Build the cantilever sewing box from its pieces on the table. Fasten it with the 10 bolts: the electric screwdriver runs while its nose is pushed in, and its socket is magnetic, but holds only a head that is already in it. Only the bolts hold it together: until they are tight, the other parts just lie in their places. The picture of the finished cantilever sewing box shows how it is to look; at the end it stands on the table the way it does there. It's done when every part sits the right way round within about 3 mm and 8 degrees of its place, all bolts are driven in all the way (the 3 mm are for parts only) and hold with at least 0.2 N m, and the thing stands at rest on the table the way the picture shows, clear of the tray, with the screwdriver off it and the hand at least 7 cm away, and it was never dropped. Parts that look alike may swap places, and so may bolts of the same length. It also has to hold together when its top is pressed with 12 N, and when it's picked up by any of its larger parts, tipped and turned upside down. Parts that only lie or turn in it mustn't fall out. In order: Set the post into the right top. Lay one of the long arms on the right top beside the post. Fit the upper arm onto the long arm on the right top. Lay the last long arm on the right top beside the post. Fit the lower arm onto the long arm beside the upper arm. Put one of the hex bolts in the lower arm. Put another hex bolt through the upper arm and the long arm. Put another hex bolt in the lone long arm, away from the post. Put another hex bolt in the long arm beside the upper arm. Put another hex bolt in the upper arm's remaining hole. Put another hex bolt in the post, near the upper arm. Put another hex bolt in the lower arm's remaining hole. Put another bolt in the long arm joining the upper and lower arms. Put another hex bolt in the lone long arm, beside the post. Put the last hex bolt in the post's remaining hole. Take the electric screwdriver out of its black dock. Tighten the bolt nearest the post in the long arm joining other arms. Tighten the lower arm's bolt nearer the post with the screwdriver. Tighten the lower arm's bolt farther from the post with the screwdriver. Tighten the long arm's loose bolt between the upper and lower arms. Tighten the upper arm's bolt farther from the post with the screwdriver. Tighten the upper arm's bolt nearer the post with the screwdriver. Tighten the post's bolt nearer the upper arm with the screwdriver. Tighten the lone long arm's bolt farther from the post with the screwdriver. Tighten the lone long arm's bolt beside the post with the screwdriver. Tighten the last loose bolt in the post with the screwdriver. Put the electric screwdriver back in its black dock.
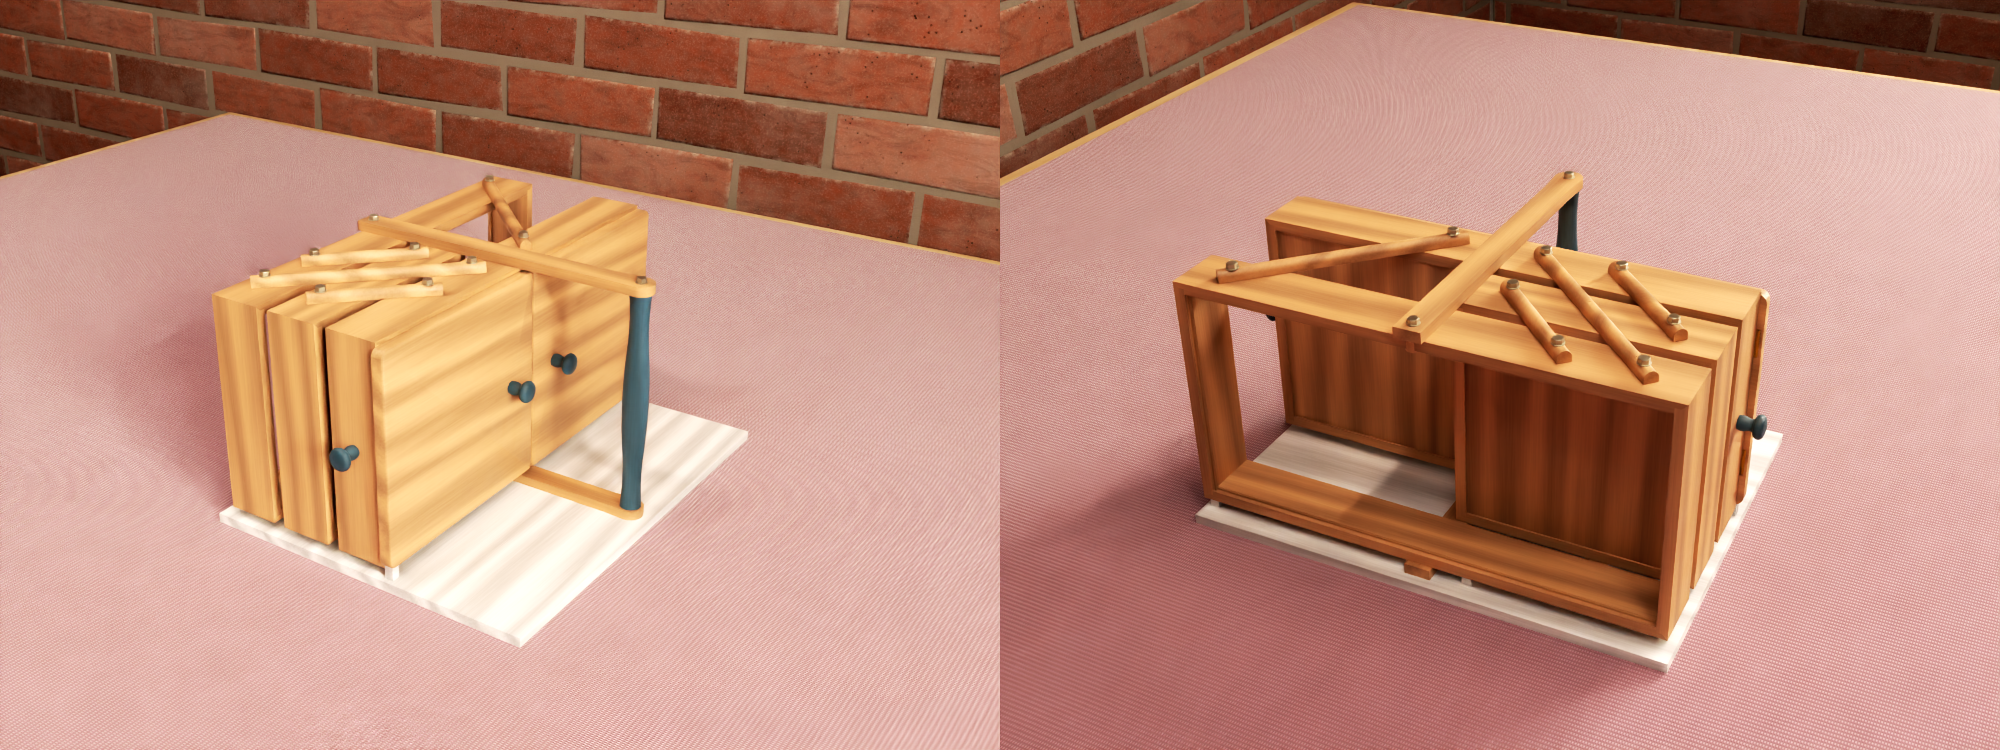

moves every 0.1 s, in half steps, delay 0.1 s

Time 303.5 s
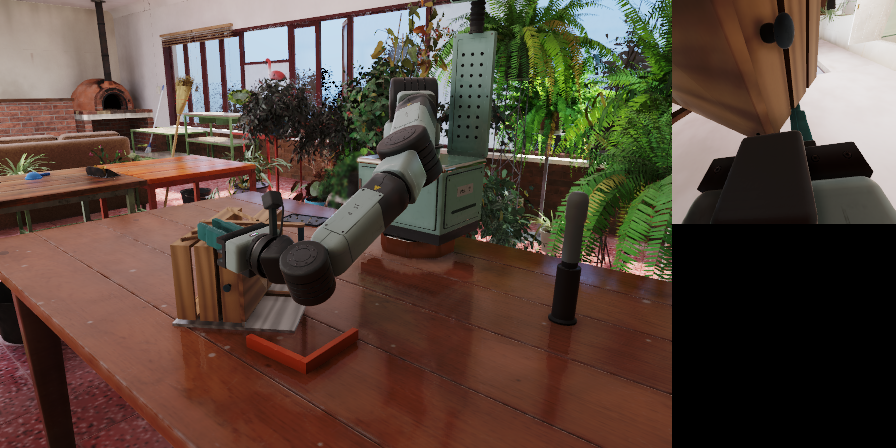C515 R444555452422488562437504422020e534529475

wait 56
R500496498
R503486496
R502466498
R501444504498500500500e535460485
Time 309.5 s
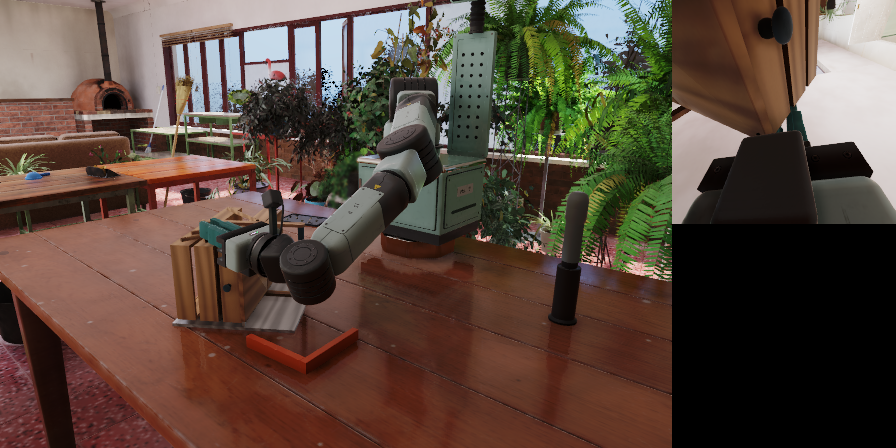C515 R444555452422488562437504422012e535528475

R493434521495502495500
R482438546488504488500
R474454575481504481500
R471472595477506478500e536410492
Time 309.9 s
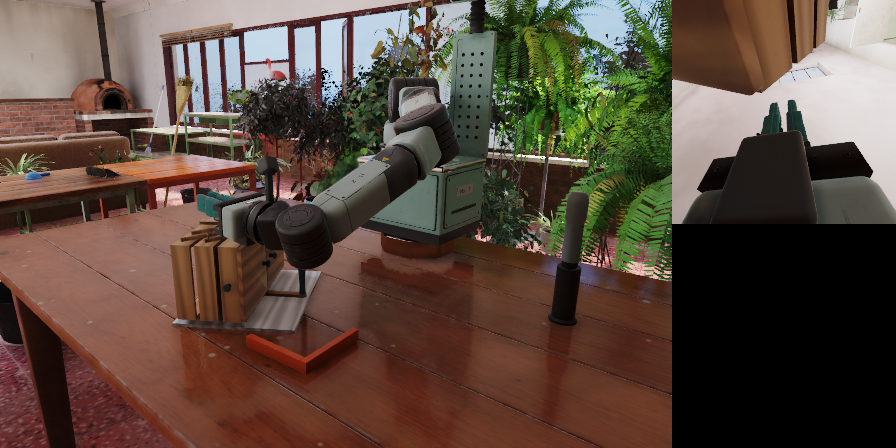C515 R442542456423493563436504423012e542516471

R471488605476506476500
R472500609474508473500
R477508608474508475500
R478512612472510475500
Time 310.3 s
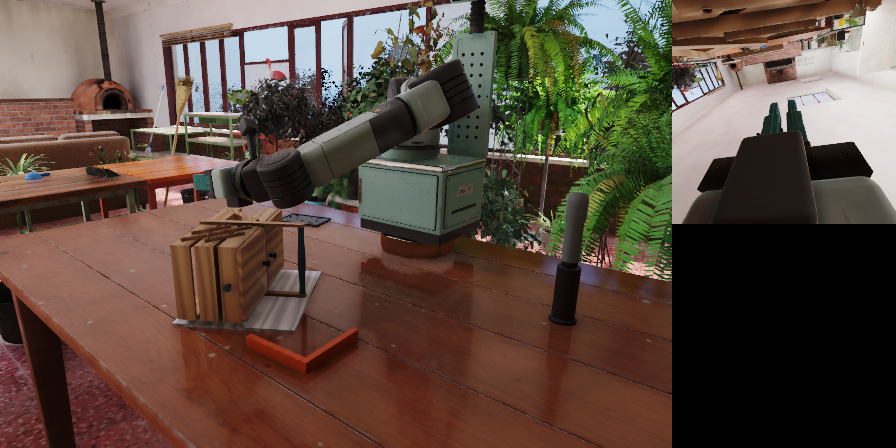C515 R436539477426517566434502425012e547498471

R482516611474510475500e469418517
R486518609474510475500
R490520610473510477500
R494520612473510479500
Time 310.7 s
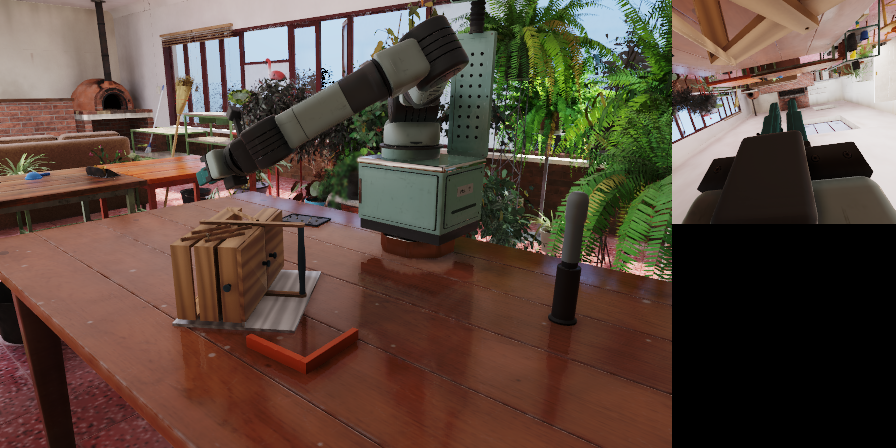C515 R432542499436541565429500429012e541481474

R498524611473510479500
R500524611473512479500
R506528612473512477500
R511528609475512480500
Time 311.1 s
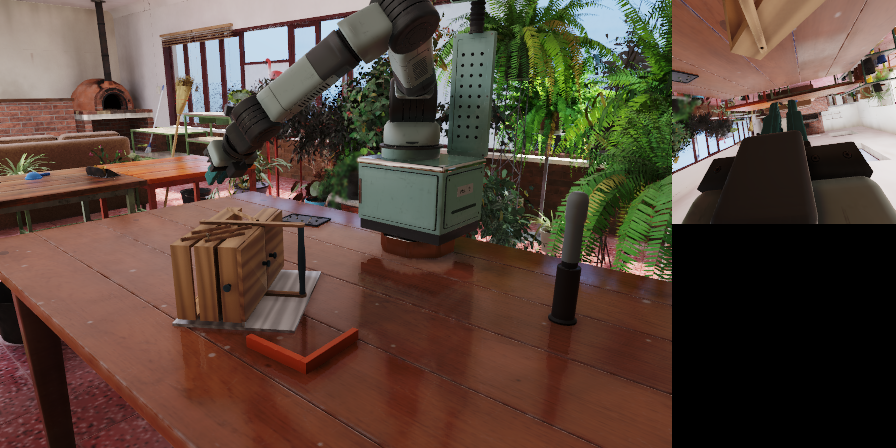C515 R431547522448561559424498435012e528464482

R515528606475512482500
R519530606475512482500
R521532607475512482500
R524532605477512482500
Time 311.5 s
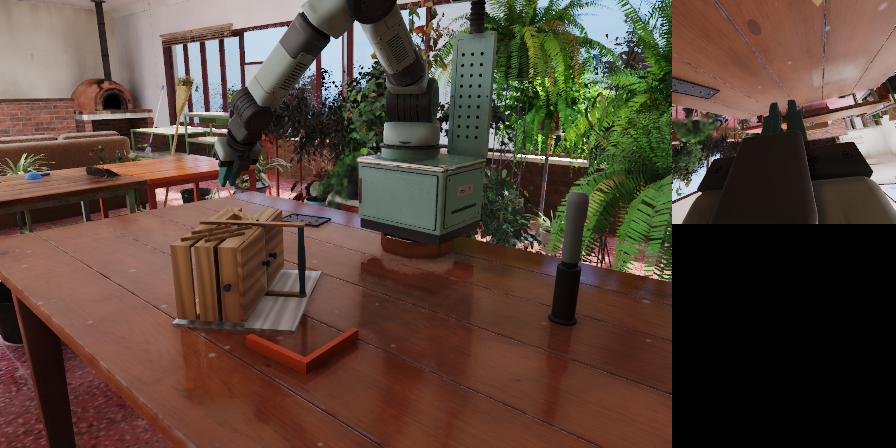C515 R433552542460575552419498441012e512450498

R527532606476514484500
R530532600478512484500
R534534603478512486500
R537534597478512486500
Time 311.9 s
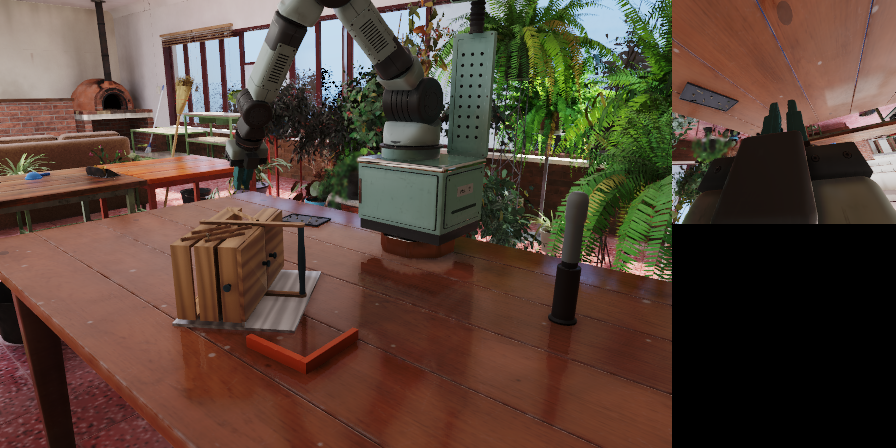C515 R439559566476588540413499450012e496442521

R543536600478512486500
R541536596480510489500
R544538594481510491500
R547540595481510491500
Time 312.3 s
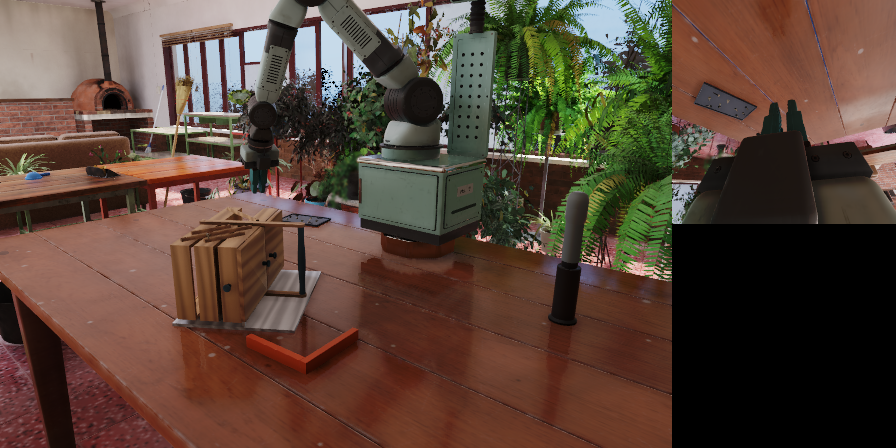C515 R446567586487595528410500456012e486439549

R550544593483510491500
R550544593483510493500
R551546587485508493500
R555548588486506496500
